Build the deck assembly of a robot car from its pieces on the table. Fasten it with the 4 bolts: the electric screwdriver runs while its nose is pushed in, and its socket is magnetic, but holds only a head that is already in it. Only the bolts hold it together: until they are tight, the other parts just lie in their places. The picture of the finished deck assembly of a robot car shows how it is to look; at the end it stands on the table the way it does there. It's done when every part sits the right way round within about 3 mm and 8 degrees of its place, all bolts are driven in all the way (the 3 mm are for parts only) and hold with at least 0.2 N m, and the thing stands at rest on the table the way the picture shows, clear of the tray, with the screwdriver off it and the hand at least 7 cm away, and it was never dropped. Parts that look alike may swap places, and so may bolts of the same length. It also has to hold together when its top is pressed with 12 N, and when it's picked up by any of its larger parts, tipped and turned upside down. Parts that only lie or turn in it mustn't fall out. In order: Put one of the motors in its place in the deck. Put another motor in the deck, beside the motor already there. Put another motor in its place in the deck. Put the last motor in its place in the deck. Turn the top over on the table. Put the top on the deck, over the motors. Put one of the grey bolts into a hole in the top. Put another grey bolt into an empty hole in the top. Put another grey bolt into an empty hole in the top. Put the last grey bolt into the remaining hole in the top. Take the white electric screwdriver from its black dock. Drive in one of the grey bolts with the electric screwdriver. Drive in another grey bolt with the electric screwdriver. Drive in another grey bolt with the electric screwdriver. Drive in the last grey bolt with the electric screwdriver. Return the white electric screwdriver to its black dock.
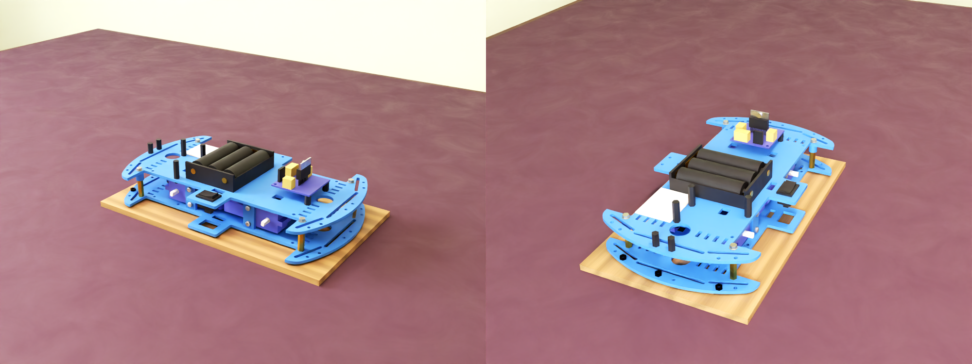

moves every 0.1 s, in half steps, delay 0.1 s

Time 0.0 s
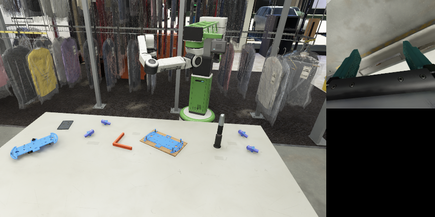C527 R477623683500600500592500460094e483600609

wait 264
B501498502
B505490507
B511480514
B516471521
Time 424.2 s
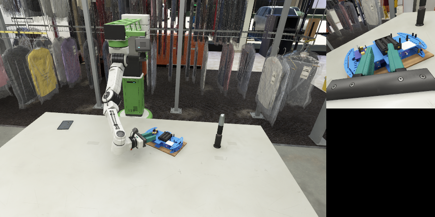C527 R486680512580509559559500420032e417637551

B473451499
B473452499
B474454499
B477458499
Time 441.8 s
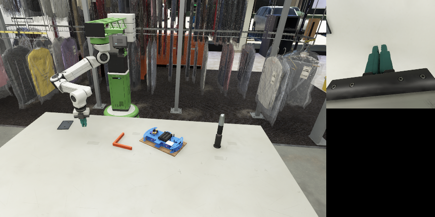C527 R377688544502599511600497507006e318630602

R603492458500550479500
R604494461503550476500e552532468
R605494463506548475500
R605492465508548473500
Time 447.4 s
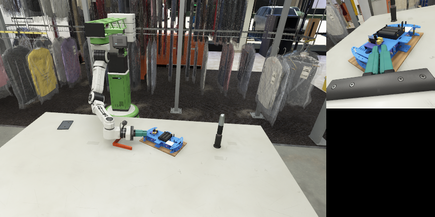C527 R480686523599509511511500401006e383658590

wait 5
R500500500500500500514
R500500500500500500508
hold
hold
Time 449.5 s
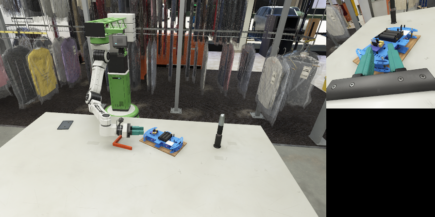C527 R474681522599509511511500401032e377658591

hold
R500500500
hold
hold
hold
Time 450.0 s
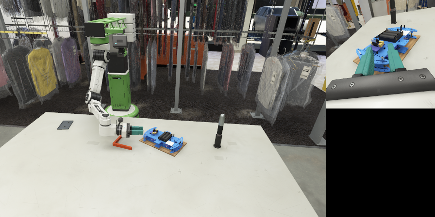C527 R474681522599509511511500401032e377658591

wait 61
R500498500
R500490500
R500476500e500480500
R499462502e501460498
R499450502e502444499
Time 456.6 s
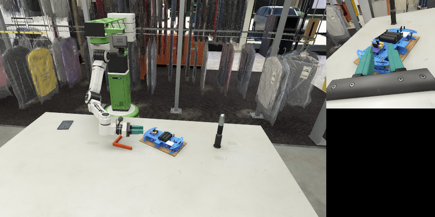C527 R474677522599509511511500401032e377654591

R500446500e502440499
R500438500e502434499
R499436502e504430501
R498438501e507428504
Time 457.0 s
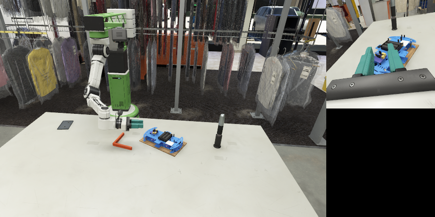C527 R474663522599509512512500401032e376643590

R499446502e511430505
R499458502e514438508
R499472502e514452508
Re512470508
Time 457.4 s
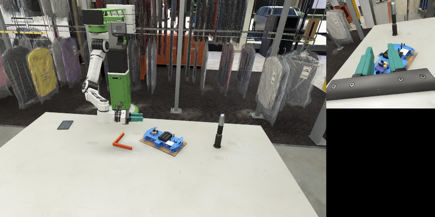C527 R474654522599509512512500401032e376633590

hold
hold
hold
hold
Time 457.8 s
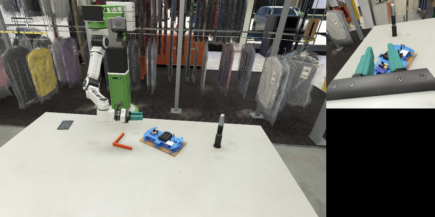C527 R474654522599509511511500401032e377631591

hold
hold
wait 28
R495500503496498501500
R490502505489498503500
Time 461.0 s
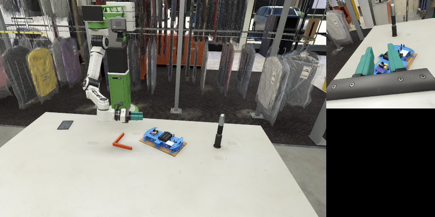C527 R474654522599509512512499401032e377631591

R481504507479498506500
R472506508472498508500
R461510511463496512500
R451514516452492515493
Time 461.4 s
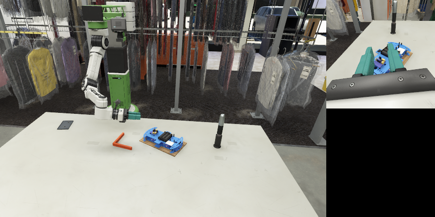C527 R468656524598517511514480403032e372634594

R442516520442488518500
R437518522437484521500
R430520523435482522500e454516534
R428520522434480524500
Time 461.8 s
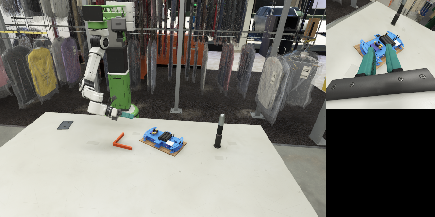C527 R454659529593535508529442424025e363639602

R426520523434476524500
R425520525436472526496
R422522522437470527500e460508534
R422522522439468527500
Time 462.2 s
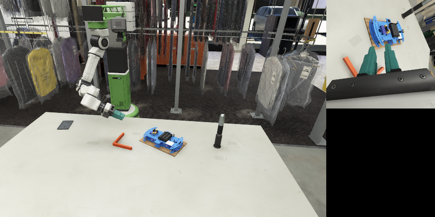C527 R438664533584555503552422466021e355642610

R422522522443466531500
R422520522444462531500
R420520522446460532500e462498528
R418520523448458532495
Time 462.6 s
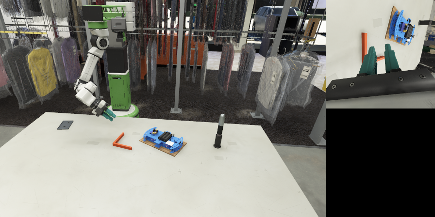C527 R421669538570571497571431515021e347643618

R417520525452454533500
R415522524455452537500
R413522524457450537505e451486529
R413520524462448536500
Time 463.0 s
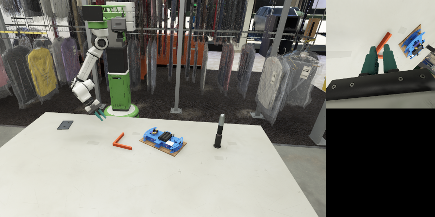C527 R403673543552585490571463560016e338642625

R413520524466446536500
R415518526468446536496
R415518526472444537500e439464527
R413518526476442539500
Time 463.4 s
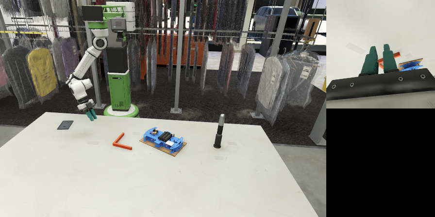C527 R384677548533593485546498589016e326636632

R410518527480440538506
R410516529483438537500
R408516526486436538500
R406518526491436537500
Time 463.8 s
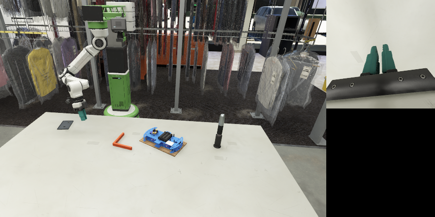C527 R365681554513598483499517598012e313625637

R408518526493436536500
R410518529496436534500
R416520529501438532500
R419524525504444528500
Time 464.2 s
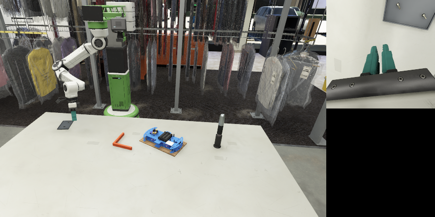C527 R346685559497598482450514586012e303612641

R429526520503452524500
R444526519504460520500
R460524515504470514500
R472522510503480509500
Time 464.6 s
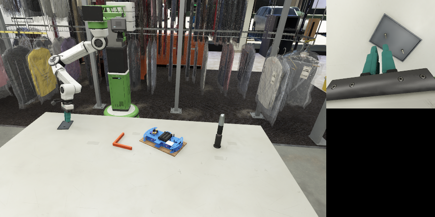C527 R332692563487598483424502565012e299604642

R484518505500488506500
R495514503
R499508502500500500500
hold
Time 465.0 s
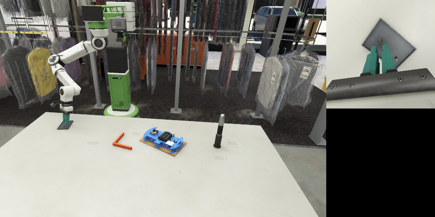C527 R331694564486597482422500563012e299604642

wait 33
R500500500
R499500498
R495502494
R491504489
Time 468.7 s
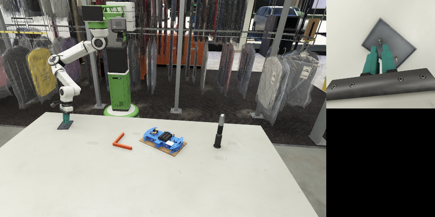C527 R331694564486597483422500563012e299604642

R486506485500502500500
R485510481
R483512480500502500500
R484512483500502500500
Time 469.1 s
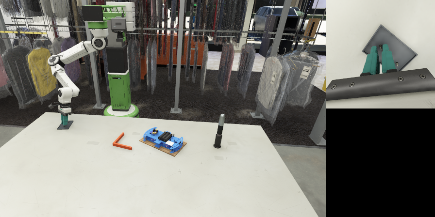C527 R328696560486597483423500564012e299605639

R489510488
R495510494
R499510498
R500508500
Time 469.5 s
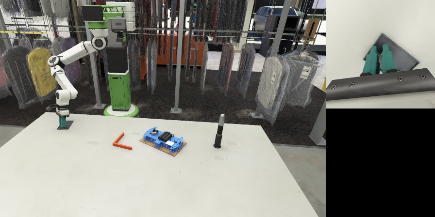C527 R326699558486597483423500564012e300606638

hold
R499502502
R499500502500500500488
hold
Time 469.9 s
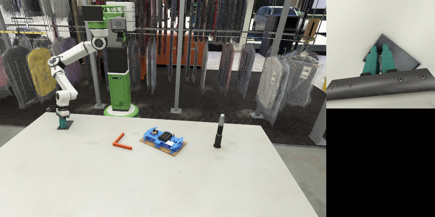C527 R326700558486597483423500564012e300606638

hold
R500500500
hold
hold
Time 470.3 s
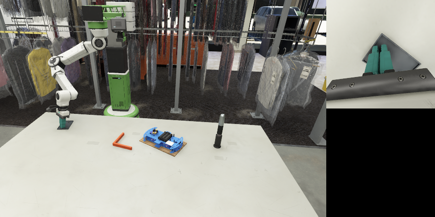C527 R326700558486597483423500564006e300606638

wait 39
R500496500
R500490500
R502482499500504500500
R509476497499510498500
R521472492499518496500
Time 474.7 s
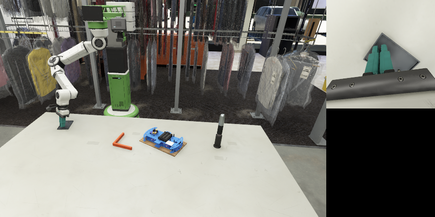C527 R327696558486598483425501567006e300605638

R531472487500526494500
R548474481499538489500
R561476479498550487500
R575482475498560487500
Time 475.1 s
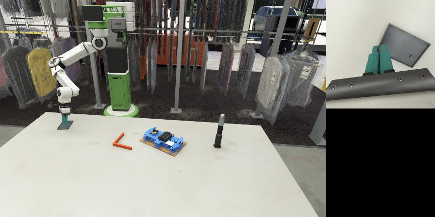C527 R336691554489598486447506584006e303610635

R584490471498566485500
R591494469497570482500
R593496470498574480500
R596496473501574482500
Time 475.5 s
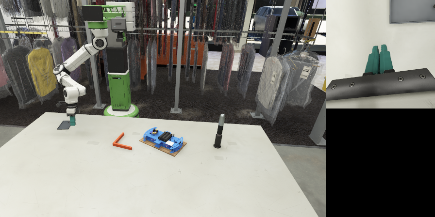C527 R355689548495599489497511599006e315623628

R597496475501574482500
R601496478501572482500
R599494478504572480500
R601494478506572479500e574540470
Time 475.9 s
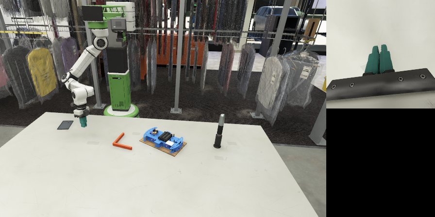C527 R376688543504600492549505587006e331635621

R603492479506574479500
R603490479506572479500
R604490482509572478500
R605490486511572476500e565522480
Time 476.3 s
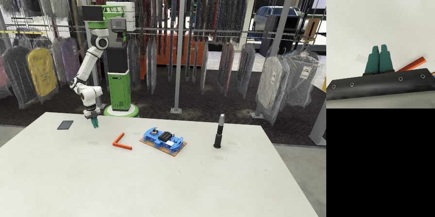C527 R398686539515599493587490549006e347642616

R605490490514570475500
R604490494516568474500
R604492496517568472500
R603492498519568470500e552512499
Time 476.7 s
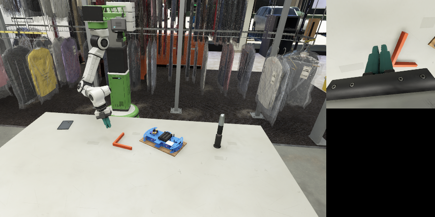C527 R421684537530595493595470498006e360646613

R605490499522566469500
R605490499526564470500
R606494501528564469500
R606490501529562467500
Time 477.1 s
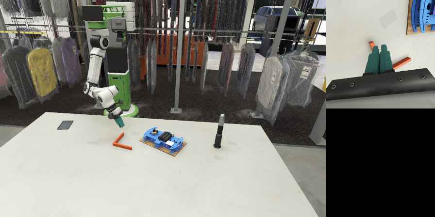C527 R444683537547588493574457449006e371648613

R605488505532560464500e538508505
R606486507534556462500
R605488513537554461500
R604488517539550462500
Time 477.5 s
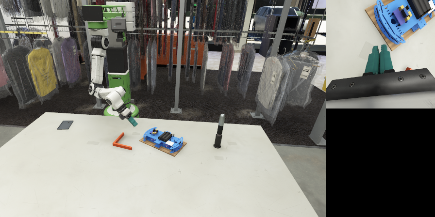C527 R466681539565576491533461414006e380649614

R598486513541548460500
R589490510539542460500
R578498511534534462500
R564504509528524464500
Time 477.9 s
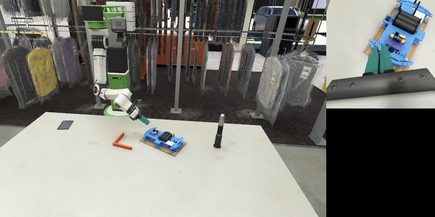C527 R486679542580559489497485401006e387651617

R552508508522518469500
R536512505516512476500
R522514503508506481500
R511514499502504488500
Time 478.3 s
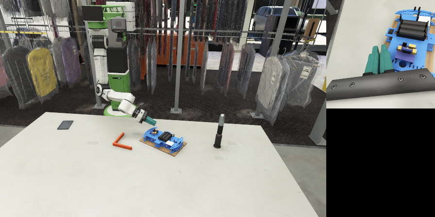C527 R494682544589544487486500401006e389651619

R506512500500502492500
R502508501499500496500
hold
hold
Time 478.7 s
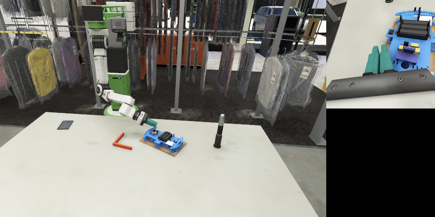C527 R495684544590541487485500401006e389651619

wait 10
R500502500501500504500
R500506500502500507500
R500506500e496498493
R500506500499500502500
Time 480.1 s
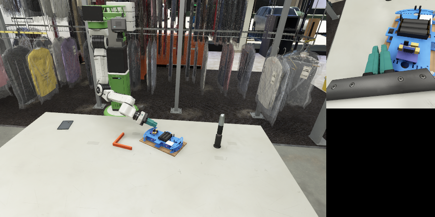C527 R495685544589544487485500401006e389651618

R500506500
R499506502
hold
R500502500
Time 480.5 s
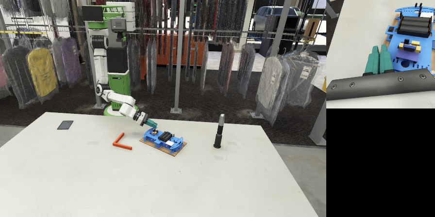C527 R495686544589544487485500401006e389651618

hold
R500500500499500496500
R500500500498500493500
R498500499499500491500
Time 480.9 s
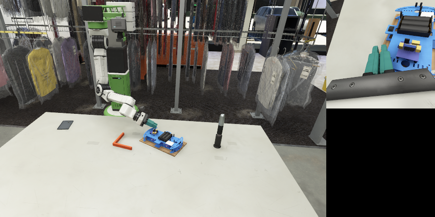C527 R495686544590542487485500401006e389651618

R498498499498500487500
R498500501498500480500
R498500501497500476500
R496500501497500476500
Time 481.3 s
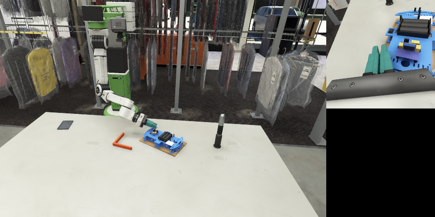C527 R495686544594531486485500401006e388652619

R496500501497500476500
R496500501496500478500
R498500501496498480500
R498498501496500484500
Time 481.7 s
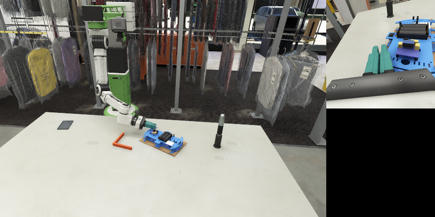C527 R494686544598515485485500401006e388651619

R498498499499500491500
hold
hold
hold
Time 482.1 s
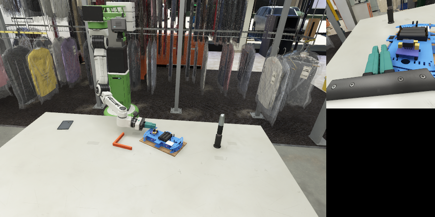C527 R493686544599509486486500401006e389651618

hold
hold
hold
R500498500500500500515
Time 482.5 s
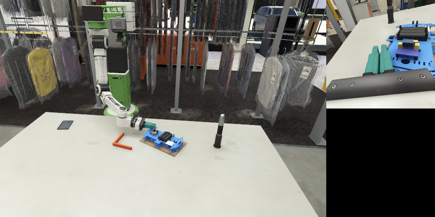C527 R493686544599509486486500401006e389651618

R500498500500500500508
hold
hold
hold
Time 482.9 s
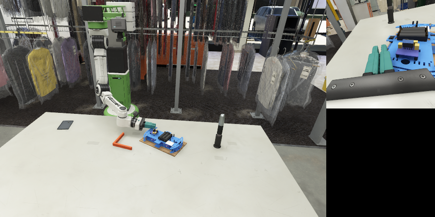C527 R493686544599509486486500401013e389651618

hold
hold
R498498501
R493492502500500500507
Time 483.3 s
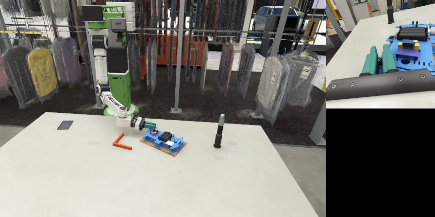C527 R493686544599509486486500401014e388651618

R489486503
R485482502500500500518
R480480502
R480480502
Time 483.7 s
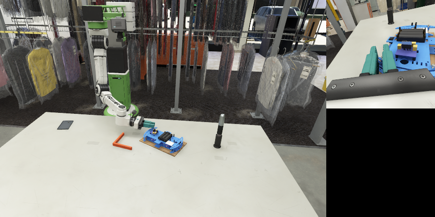C527 R491683544599509486486500401016e386653622

R486484504
R493490504
R498494501
hold
